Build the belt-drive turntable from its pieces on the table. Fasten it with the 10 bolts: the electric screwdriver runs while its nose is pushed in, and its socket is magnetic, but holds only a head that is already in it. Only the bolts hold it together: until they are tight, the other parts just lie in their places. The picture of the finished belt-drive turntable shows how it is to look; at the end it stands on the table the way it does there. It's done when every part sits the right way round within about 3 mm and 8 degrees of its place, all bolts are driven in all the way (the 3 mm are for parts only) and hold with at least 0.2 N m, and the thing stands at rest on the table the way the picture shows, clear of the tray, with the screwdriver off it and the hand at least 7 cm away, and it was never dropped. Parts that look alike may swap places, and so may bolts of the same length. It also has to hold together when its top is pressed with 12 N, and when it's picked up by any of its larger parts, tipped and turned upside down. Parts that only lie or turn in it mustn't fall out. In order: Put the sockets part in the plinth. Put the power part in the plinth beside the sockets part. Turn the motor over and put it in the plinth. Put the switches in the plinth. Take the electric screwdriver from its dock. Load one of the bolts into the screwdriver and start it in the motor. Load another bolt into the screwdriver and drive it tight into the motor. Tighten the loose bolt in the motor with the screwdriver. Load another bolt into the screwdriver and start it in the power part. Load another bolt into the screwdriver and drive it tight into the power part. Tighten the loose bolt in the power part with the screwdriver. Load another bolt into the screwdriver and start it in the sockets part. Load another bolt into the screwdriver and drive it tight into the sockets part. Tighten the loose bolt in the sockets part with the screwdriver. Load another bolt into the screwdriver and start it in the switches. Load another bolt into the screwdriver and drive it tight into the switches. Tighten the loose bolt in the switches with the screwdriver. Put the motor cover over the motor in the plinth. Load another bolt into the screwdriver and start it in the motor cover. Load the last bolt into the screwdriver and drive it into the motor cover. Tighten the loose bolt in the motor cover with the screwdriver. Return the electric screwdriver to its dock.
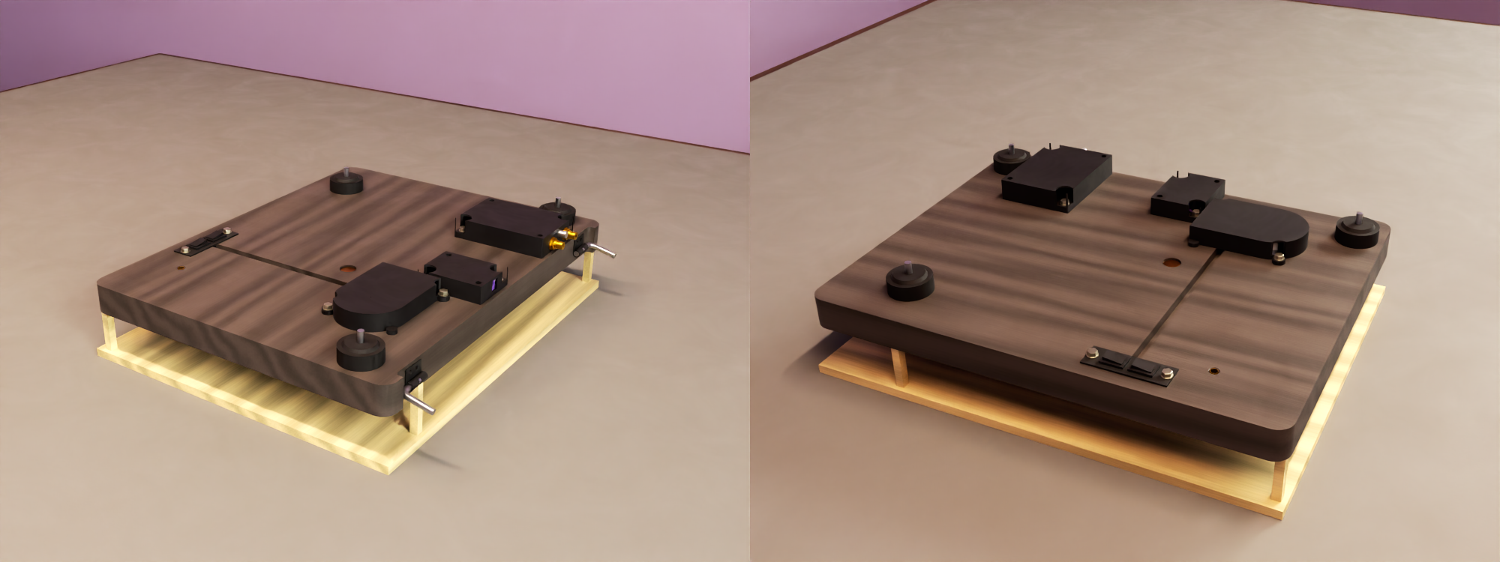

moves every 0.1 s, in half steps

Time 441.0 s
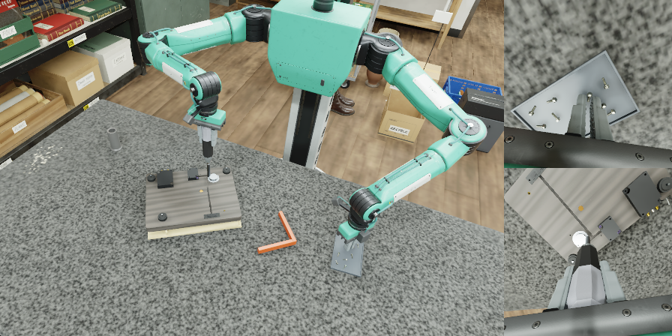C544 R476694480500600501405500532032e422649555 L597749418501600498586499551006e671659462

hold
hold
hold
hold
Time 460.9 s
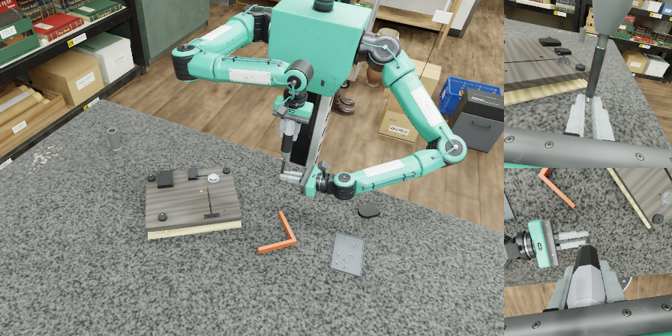C544 R541678473500600500405500532032e459639514 L540721472410521539540500592009e676688478

L508498500
L523496493
L542498478493502495500
L562506457479504488500e532454495
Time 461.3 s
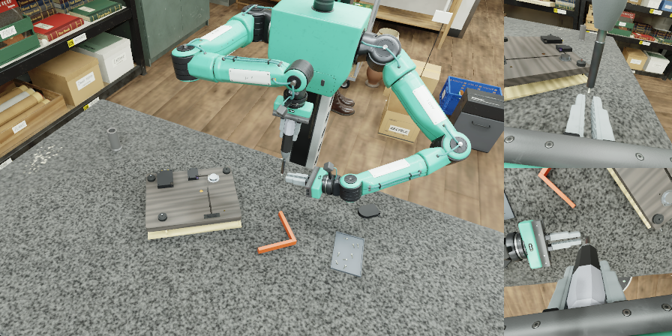C544 R541678473500600500405500532032e459639514 L546721469411524539541502591009e679686479

R491496504 L572512438461508480500
R475498506 L575522424446514471500
R451500509 L571528414439520465500
R425504513 L569528408438524461500
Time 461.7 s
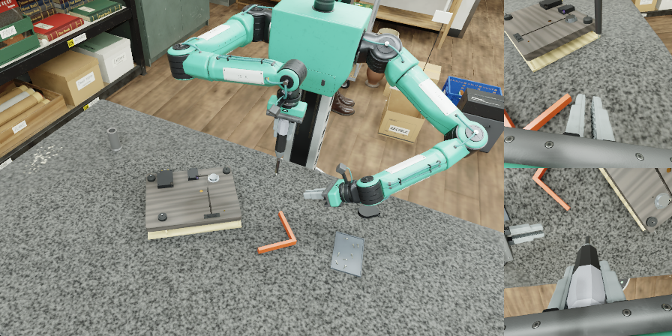C544 R534679473500600500405500532032e455640516 L562726452424556533554526580009e684673475

R405508517 L571528408441528458503
R394512520 L572524410443532458503e481456469
R392512520 L574522409447536457496
R394510520 L573522407451540454500
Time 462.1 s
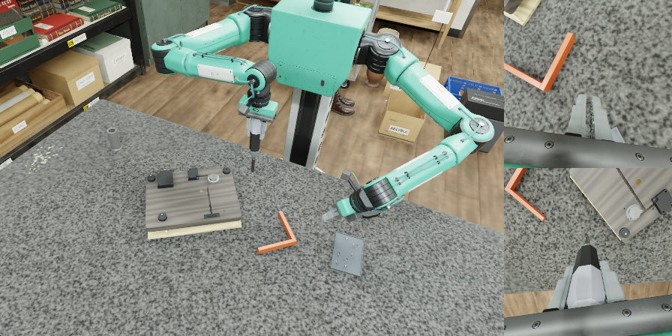C544 R512682477500600500405500532032e440643529 L578732432452585520579532552006e682664470

R394510520 L574522409456542452500
R391510518 L574520409460544450500e456476467
R398508519 L571522416464544451500
R412506520 L560526429472538457500
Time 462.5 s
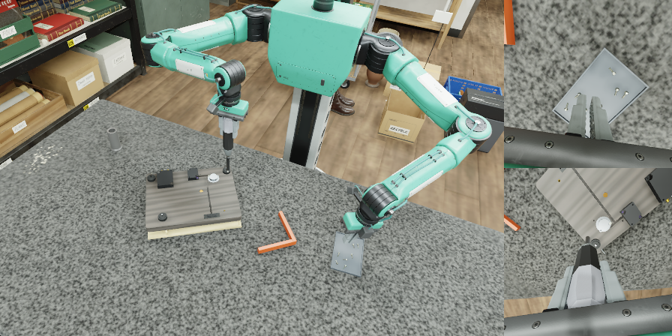C544 R490685480500600500405500532032e428645544 L593737413488599504598511518006e675659464

R436512517 L544534451482528467500
R465518510 L524534472489516480500
R487520505 L510532490496508491500
R497516503 L504526499
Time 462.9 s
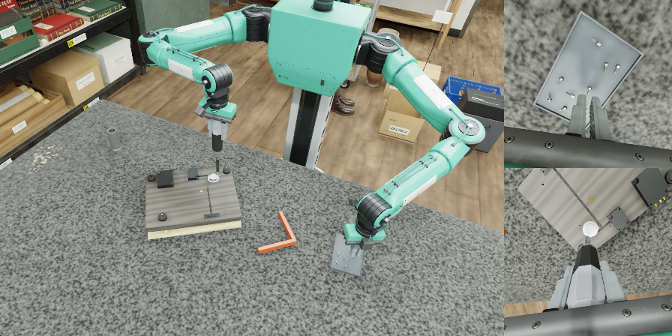C544 R484689482500600500405500532032e424647551 L598743408500600498600500507006e670660462

R498512502 L500516502
R498506502 L498510502
R498502502
hold
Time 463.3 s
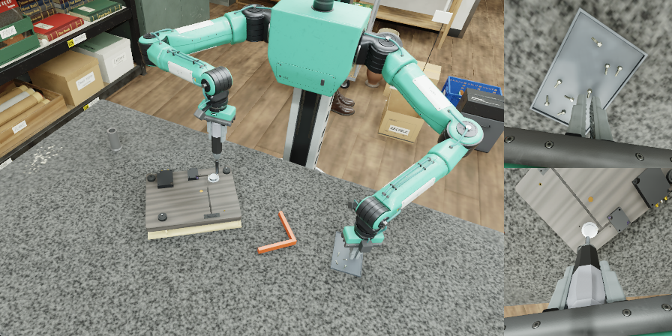C544 R483691482500600500405500532032e424648552 L598746407500600498600500507006e669661462

L500498502
hold
hold
hold
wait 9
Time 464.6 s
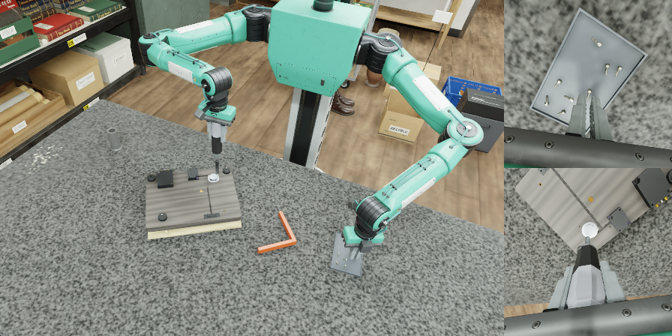C544 R483691482500600500405500532032e424648552 L598746407500600498600500507006e669661462

hold
hold
hold
hold
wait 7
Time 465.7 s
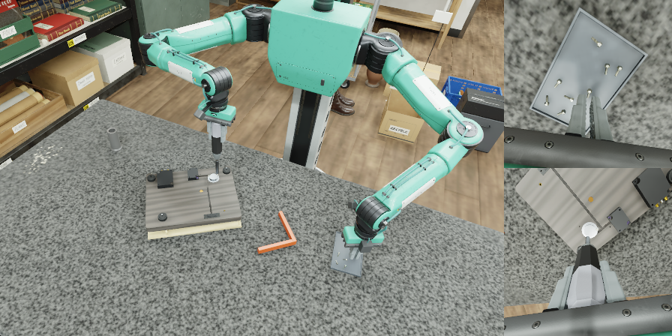C544 R483691482500600500405500532032e424648552 L598746407500600498600500507006e669661462

hold
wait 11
L500502502500502500500
L500506500498506500500
L498508500
